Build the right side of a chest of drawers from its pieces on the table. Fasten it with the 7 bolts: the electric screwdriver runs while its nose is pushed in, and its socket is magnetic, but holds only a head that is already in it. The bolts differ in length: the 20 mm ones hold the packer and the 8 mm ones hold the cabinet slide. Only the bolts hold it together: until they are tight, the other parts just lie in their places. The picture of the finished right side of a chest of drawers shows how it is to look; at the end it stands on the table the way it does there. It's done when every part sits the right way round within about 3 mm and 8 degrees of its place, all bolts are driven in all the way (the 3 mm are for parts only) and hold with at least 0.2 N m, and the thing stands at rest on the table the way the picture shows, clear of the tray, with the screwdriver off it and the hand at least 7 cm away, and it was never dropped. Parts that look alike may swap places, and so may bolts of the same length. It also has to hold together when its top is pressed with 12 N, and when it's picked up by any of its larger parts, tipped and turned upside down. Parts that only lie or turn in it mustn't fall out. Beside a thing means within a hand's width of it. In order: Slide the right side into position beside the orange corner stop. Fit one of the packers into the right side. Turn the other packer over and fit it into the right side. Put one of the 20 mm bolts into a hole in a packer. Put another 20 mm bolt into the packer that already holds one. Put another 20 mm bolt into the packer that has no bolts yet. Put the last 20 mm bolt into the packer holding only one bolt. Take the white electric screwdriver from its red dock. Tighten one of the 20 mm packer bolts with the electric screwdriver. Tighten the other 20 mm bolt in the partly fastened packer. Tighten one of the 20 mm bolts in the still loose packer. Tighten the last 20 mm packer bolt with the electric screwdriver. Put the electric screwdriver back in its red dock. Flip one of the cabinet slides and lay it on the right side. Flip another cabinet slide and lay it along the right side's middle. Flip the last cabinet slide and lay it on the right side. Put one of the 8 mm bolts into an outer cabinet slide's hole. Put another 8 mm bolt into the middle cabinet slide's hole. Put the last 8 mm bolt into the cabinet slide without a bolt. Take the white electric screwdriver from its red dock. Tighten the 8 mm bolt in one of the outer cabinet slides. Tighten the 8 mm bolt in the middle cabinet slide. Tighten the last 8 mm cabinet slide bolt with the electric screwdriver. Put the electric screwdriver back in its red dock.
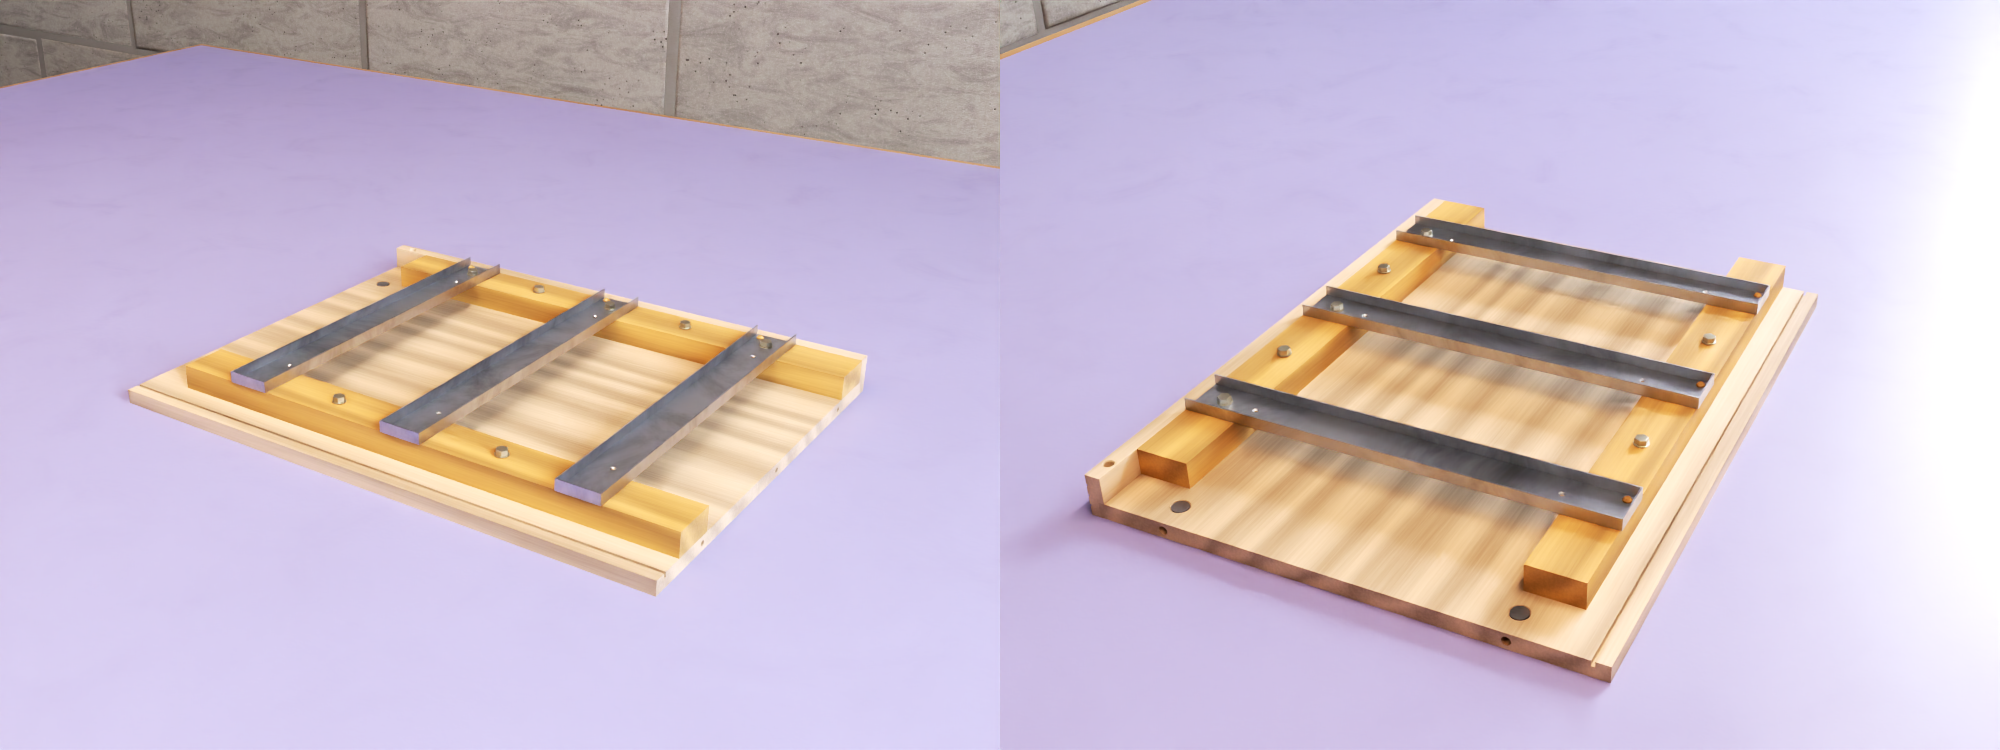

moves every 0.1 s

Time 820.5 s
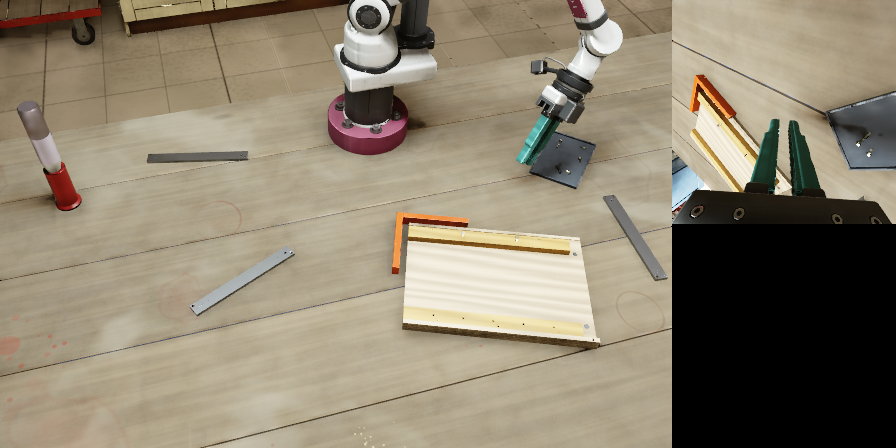C547 R586712486461587471582547531011

R533504534494533477500
R533504535496533478500
R534503537497534478500
R534503536499534479500
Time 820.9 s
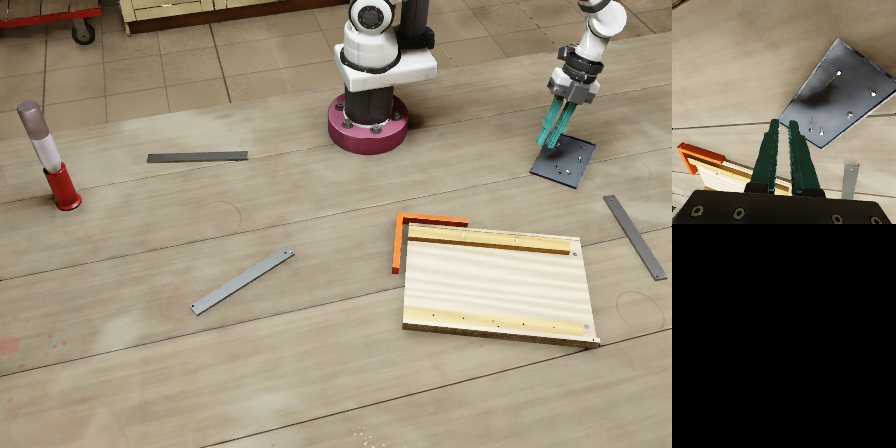C547 R600714501477595479597520485011

R533505534500532481500
R529508529501528484500
R523510522502521488500
R515511514502514492500
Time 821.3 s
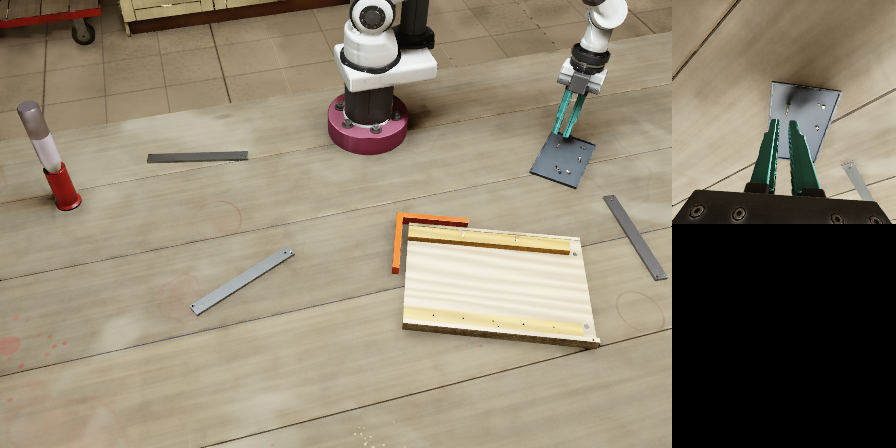C547 R610717511490598486587502452011

R508510507502507495500
R503508503
hold
R500501500500500500500
